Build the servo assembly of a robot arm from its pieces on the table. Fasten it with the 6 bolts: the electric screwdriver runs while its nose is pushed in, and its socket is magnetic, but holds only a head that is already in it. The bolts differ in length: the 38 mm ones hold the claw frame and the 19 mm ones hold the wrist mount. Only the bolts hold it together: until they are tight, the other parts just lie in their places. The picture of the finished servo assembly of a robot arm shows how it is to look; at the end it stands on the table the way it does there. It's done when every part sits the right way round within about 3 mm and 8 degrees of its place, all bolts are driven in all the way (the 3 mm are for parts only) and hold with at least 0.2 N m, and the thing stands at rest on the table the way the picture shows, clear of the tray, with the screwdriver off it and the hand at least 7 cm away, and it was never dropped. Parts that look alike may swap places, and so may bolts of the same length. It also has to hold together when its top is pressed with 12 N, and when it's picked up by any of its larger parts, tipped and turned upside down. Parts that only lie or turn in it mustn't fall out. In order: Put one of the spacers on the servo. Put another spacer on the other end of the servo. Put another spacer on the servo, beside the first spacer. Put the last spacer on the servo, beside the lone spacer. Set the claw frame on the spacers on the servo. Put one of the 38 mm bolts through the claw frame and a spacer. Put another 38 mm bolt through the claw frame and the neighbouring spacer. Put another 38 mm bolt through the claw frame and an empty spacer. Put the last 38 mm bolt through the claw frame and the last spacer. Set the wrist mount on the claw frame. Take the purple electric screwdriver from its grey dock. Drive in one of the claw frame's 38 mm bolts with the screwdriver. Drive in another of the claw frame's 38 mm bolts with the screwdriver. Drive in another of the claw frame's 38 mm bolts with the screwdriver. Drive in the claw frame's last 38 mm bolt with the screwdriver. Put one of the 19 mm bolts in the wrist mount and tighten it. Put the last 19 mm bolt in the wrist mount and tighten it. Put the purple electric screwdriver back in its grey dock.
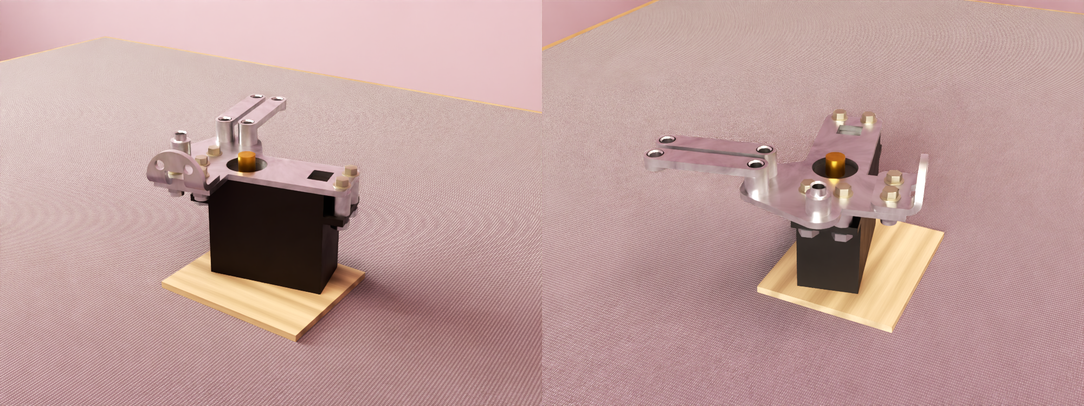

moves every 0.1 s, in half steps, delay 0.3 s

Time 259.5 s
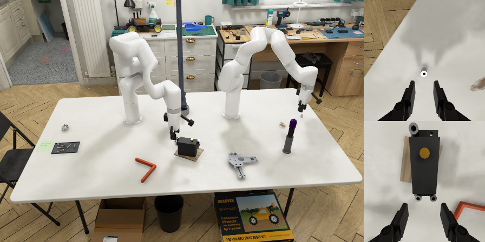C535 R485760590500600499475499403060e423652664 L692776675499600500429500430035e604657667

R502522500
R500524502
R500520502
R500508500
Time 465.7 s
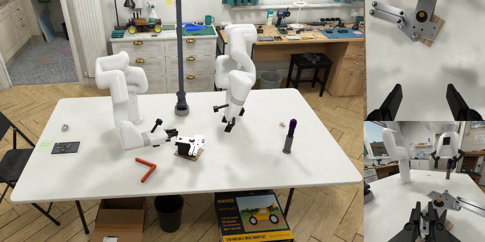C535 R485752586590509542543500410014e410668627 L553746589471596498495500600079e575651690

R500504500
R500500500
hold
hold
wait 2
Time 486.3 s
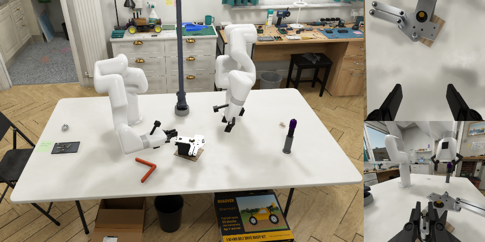C535 R484753586590502542542500409014e409670625 L553746589471596498495500600079e575651690

R500500500
hold
hold
hold
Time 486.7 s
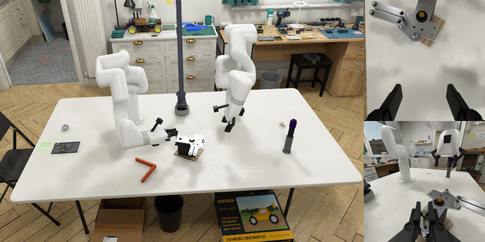C535 R485752586590514542542500409014e411666629 L553746589471596498495500600079e575651690

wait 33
R500502498
hold
R500502500
R500502500
hold
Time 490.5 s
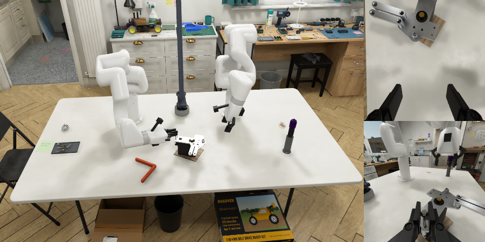C535 R484752585590514542542500409014e411666629 L553746589471596498495500600079e575651690

R500502500
R502504500
hold
R502504500
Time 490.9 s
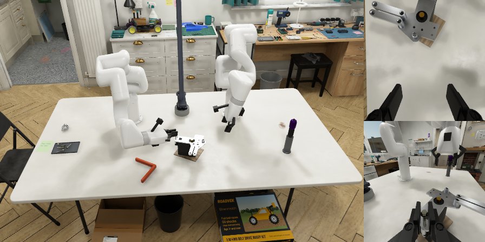C535 R484753585590514542542500409014e411666629 L553746589471596498495500600079e575651690

R500504500
R500504500
R498506500
R498510498
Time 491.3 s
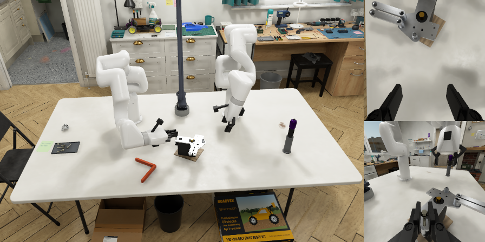C535 R485754585590514542542500409014e411666628 L553746589471596498495500600079e575651690

R500500500
R498500500
hold
hold
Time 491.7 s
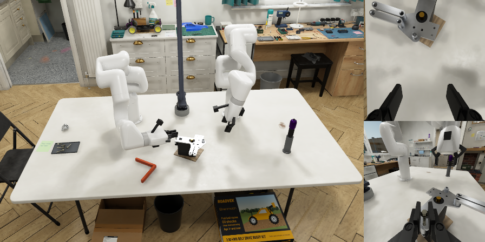C535 R485754585590513542542500409014e410667628 L553746589471596498495500600079e575651690

hold
hold
hold
hold
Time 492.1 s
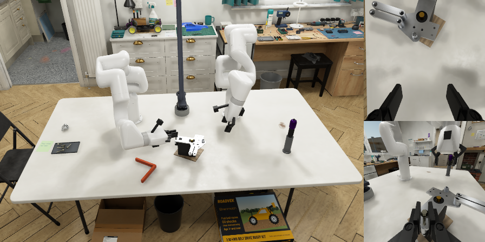C535 R485754585590514542542500409014e411667628 L553746589471596498495500600079e575651690

hold
hold
hold
hold
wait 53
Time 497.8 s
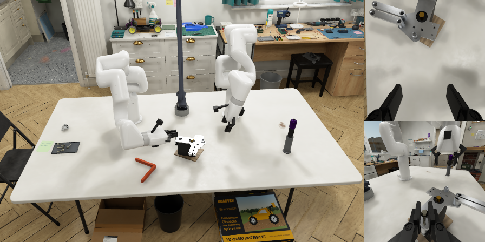C535 R484754585590514542542500409014e411667628 L553746589471596498495500600079e575651690

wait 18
R500498500
hold
R500498500
hold
hold
hold
hold
hold
hold
hold
hold
R500502502
R498504502
hold
R498504500
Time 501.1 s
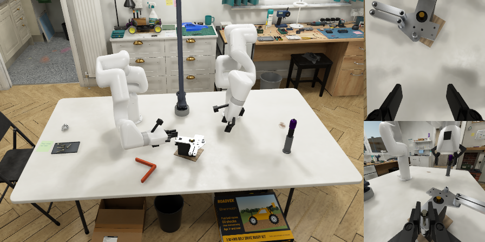C535 R485754585590514542542500409014e411666628 L553746589471596498495500600079e575651690

hold
R502502500
R502502500
R500506500
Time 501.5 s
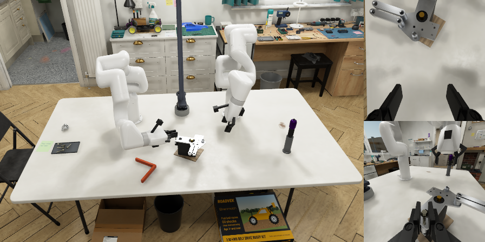C535 R484754586590514542542500409014e410667628 L553746589471596498495500600079e575651690

R500508500
R500510500
R500510500
R500510500
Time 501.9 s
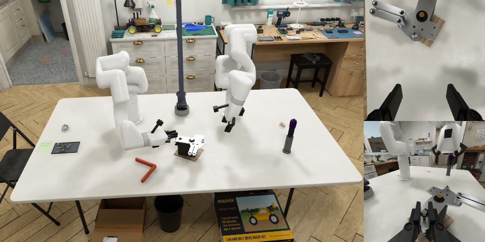C535 R484755586590514542542500409014e410667627 L553746589471596498495500600079e575651690

R500510500
R500510500
R500510500
R498510500
